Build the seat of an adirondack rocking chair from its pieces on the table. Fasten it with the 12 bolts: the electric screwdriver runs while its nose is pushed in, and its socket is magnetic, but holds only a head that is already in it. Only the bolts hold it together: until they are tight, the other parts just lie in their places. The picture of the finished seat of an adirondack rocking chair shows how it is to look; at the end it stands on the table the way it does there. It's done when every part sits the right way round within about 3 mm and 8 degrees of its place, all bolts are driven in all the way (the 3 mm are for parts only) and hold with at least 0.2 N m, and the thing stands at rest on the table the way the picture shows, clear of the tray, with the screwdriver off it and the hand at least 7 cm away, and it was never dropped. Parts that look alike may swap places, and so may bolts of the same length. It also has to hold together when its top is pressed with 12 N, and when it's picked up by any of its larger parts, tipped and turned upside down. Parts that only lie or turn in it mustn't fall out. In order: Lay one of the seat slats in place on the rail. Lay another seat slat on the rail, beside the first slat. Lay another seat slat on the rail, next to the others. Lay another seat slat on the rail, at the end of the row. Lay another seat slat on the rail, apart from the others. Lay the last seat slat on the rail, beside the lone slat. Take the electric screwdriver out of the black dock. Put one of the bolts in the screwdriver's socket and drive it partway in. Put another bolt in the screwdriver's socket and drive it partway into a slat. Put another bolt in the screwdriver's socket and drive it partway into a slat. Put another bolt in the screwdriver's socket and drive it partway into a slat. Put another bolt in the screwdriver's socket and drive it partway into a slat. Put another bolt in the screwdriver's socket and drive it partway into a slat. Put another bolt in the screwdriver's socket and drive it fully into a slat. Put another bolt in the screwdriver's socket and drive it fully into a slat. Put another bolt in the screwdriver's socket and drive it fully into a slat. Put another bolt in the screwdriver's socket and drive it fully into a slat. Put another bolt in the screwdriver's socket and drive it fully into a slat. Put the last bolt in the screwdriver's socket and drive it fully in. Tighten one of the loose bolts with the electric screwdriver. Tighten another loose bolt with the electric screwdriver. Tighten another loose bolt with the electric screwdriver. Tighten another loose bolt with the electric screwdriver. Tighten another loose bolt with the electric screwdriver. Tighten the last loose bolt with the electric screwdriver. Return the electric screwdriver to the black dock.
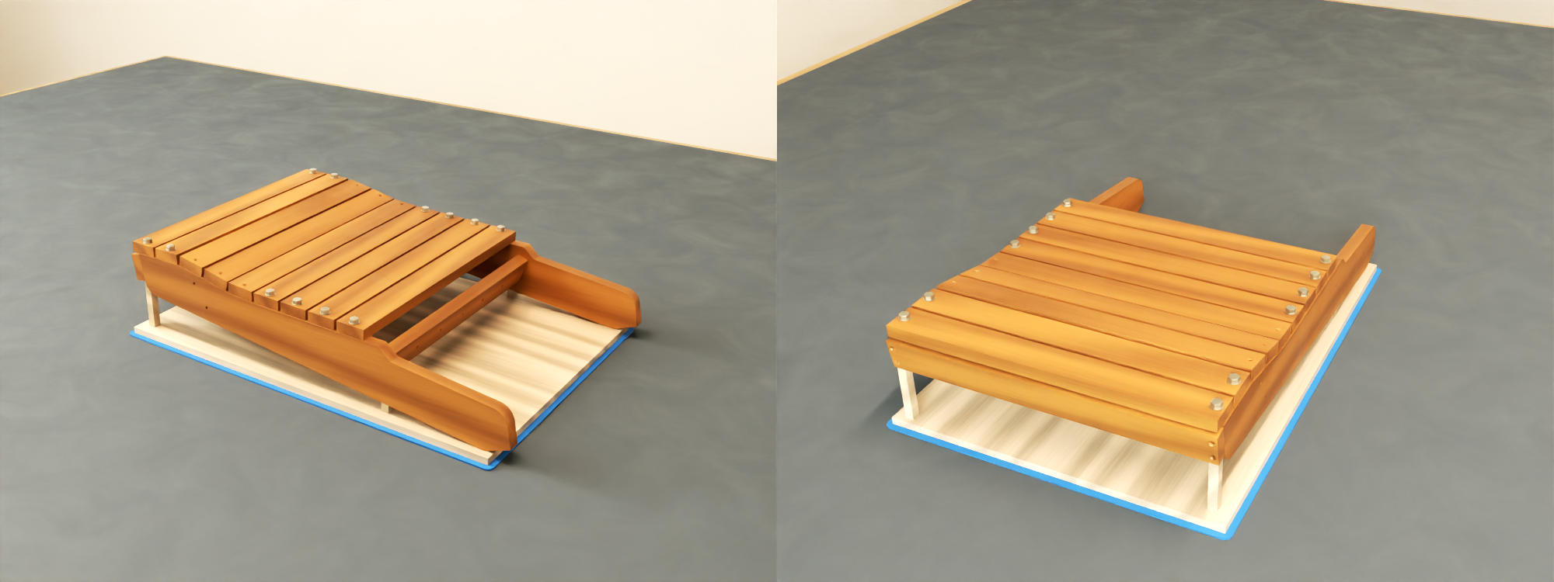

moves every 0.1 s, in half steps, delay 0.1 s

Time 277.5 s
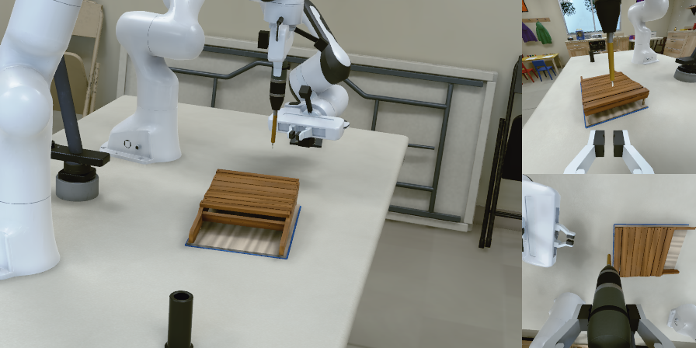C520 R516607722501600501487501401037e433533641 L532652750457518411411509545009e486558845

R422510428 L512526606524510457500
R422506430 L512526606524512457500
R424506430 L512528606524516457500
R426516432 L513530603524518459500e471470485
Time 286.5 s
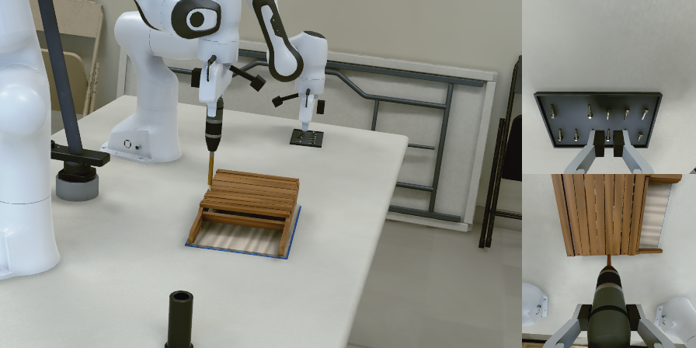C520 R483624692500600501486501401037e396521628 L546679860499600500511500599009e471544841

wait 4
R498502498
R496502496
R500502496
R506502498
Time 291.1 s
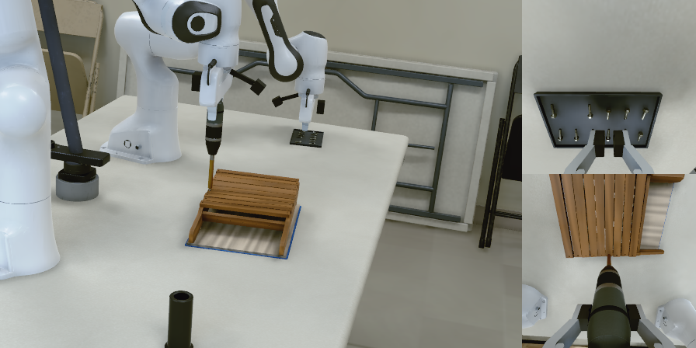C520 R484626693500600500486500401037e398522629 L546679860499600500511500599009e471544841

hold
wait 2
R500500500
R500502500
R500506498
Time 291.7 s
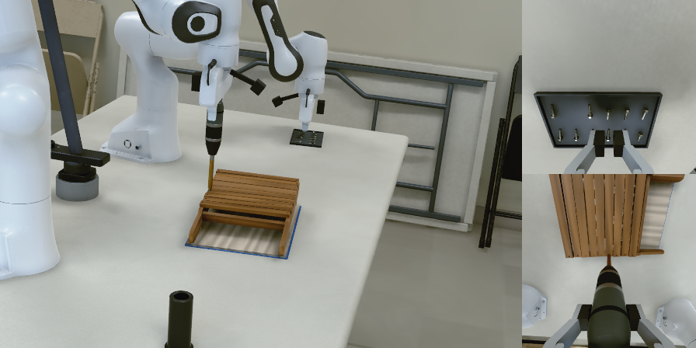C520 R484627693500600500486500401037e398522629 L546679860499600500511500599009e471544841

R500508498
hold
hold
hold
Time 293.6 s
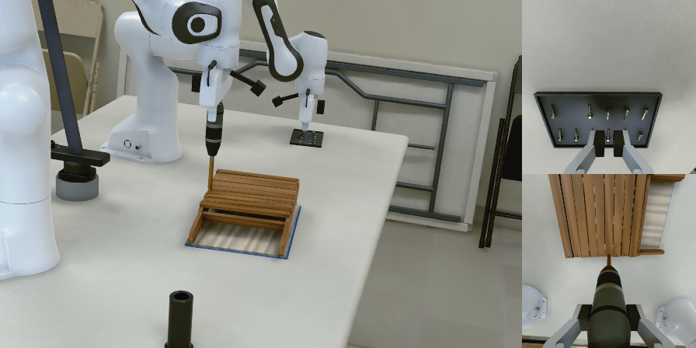C520 R484627693500600501486501401037e398522629 L546679860499600500511500599009e471544841

hold
hold
R498502500500500498500
hold
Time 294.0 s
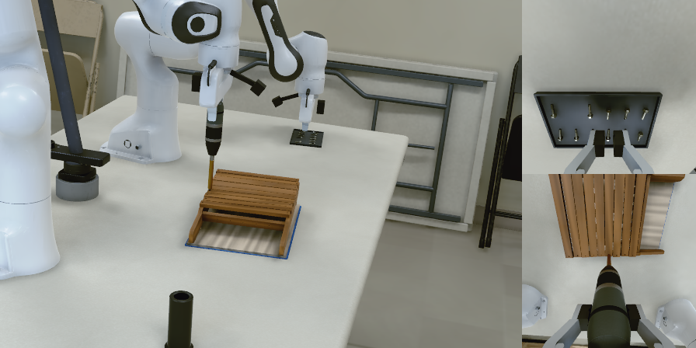C520 R484627692500600501486501401037e398522629 L546679860499600500511500599009e471544841

R500502500
hold
R500504500
R500508500
R500510500
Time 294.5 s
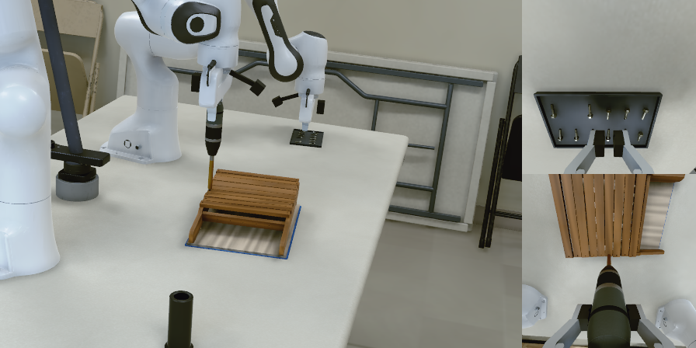C520 R483627692500600501486501401037e398522629 L546679860499600500511500599009e471544841

hold
hold
hold
R500506500
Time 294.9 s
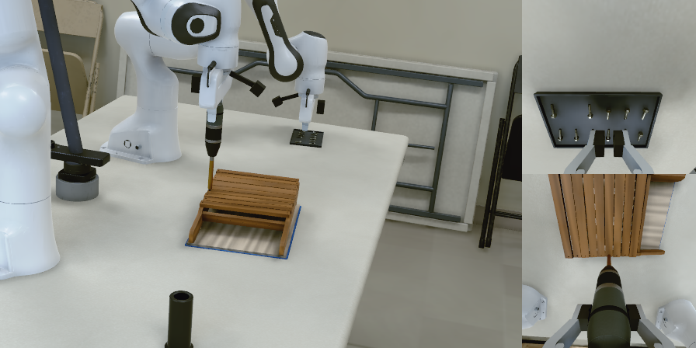C520 R483627692500600501486501401037e398522629 L546679860499600500511500599009e471544841

hold
hold
hold
hold
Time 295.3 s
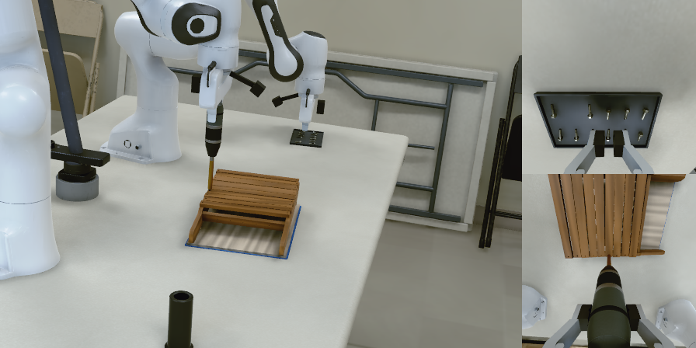C520 R484627693500600501487501401037e398522629 L546679860499600500511500599009e471544841

hold
hold
hold
hold
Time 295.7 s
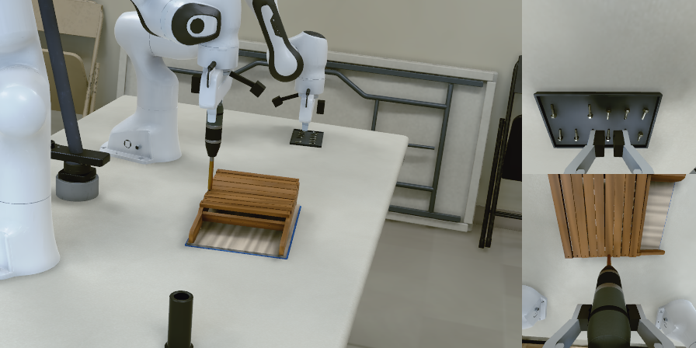C520 R483627692500600501487501401037e398522629 L546679860499600500511500599009e471544841

hold
hold
R500500500
R500496500
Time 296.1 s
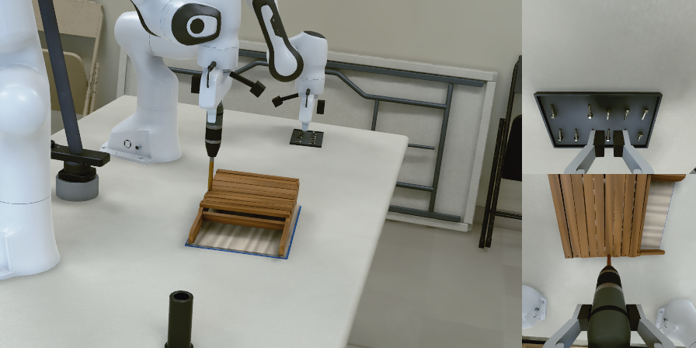C520 R483628692500600501487501401037e398522629 L546679860499600500511500599009e471544841

hold
hold
hold
hold
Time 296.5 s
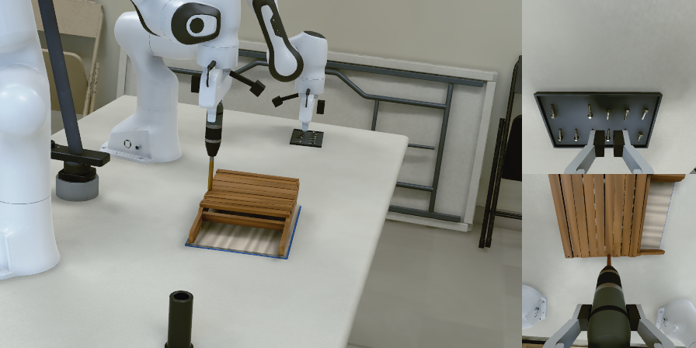C520 R483627692500600501486501401037e398522629 L546679860499600500511500599009e471544841

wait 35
L498508500
L498516500
L498520500
L500520500
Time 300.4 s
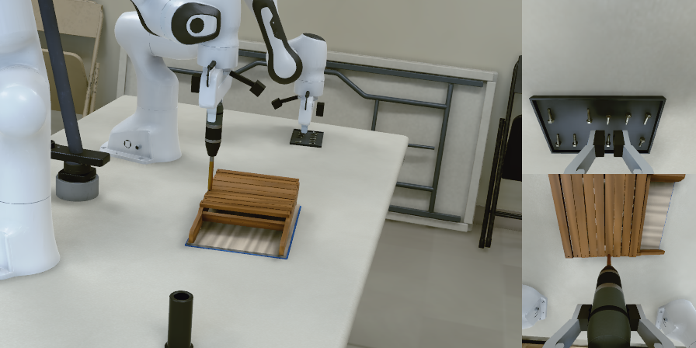C520 R483627692500600501486501401037e398522629 L546682860499600500511500599009e472545842

L500518498
L500512498
L500506500
hold
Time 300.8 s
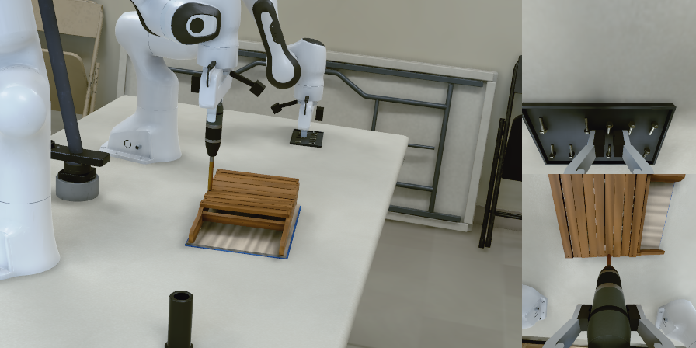C520 R483627692500600501486501401037e398522629 L546685860499600500511500599009e474547843

L500502500
L500500500500500500491
hold
hold
hold
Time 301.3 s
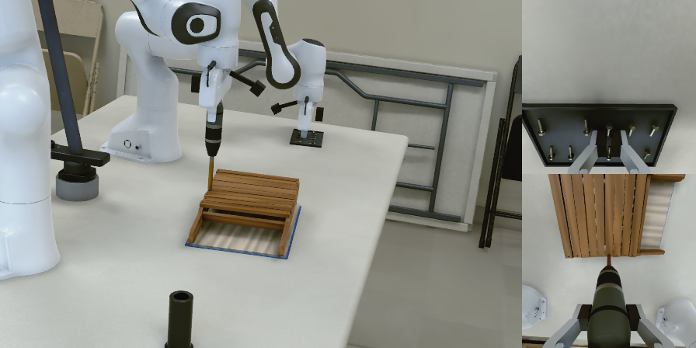C520 R483627692500600501486501401037e398522629 L546685860499600500511500599002e474547843

hold
hold
hold
hold
hold
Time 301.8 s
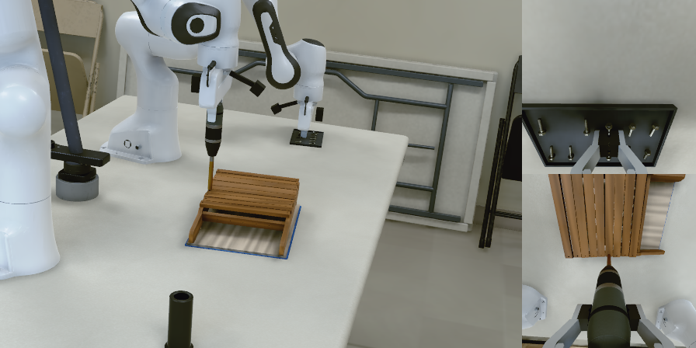C520 R483627692500600501486501401037e398522629 L546685860499600500511500599001e474547843

hold
hold
hold
hold
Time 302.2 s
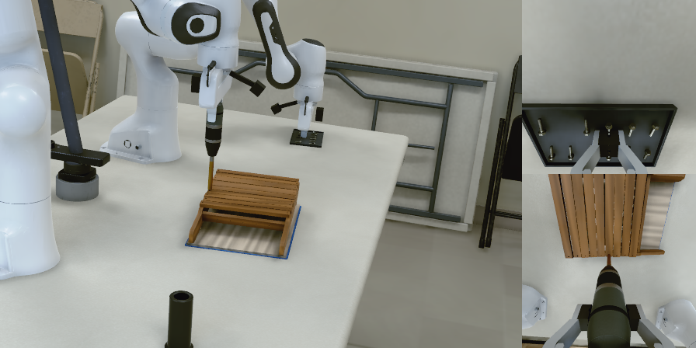C520 R483627692500600501486501401037e398522629 L546685860499600500511500599001e474547843

hold
hold
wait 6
L500498500
L500486500
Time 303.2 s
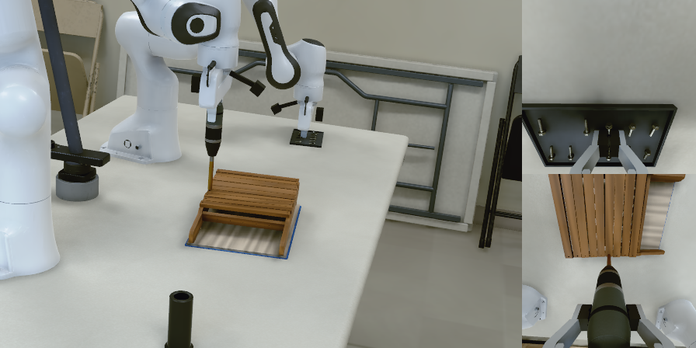C520 R483627692500600501486501401037e398522629 L546685860499600500511500599001e474547843

L498474492496498500500
L496464466488490505500
L493464436481482511500
L491470410475476517500e485482487
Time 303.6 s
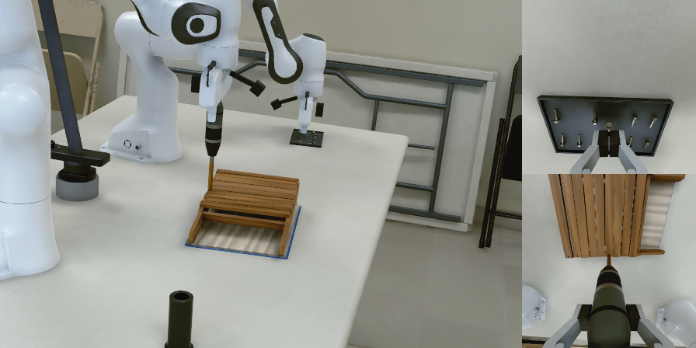C520 R483627692500600501486501401037e398522629 L545680857498600496507504600001e471544842

L490478394469472522500
L488480386467470524500
R500496500 L488480386467470526500
R500486500 L490480386469472530500e504506506
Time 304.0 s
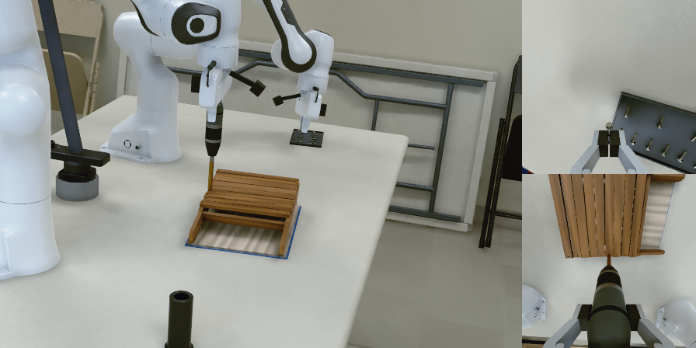C520 R483627692500600501486501401037e398522629 L543675835487596474485524596001e469540839

R502472504 L494480386470472532500
R515452513 L496478388470472532500
R529444527 L494478388470474534500
R548446544 L494476388472476536500
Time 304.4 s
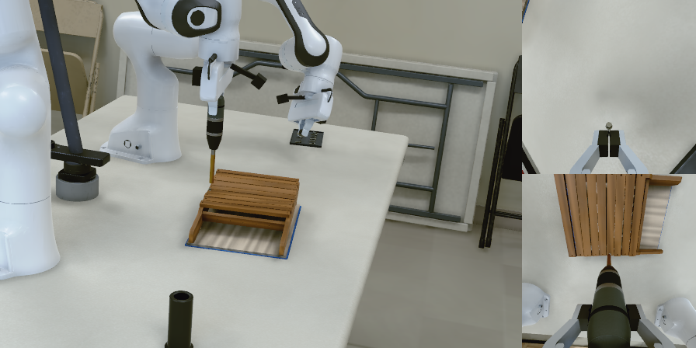C520 R485622694501600501487501401037e396521628 L541670811476584451458537583001e471542839

R561456559 L494476386472478538500e523526517
R568472567 L496476386472478538500
R570482570 L494476388474480539500
R570484570 L488476390476484539500e533536516
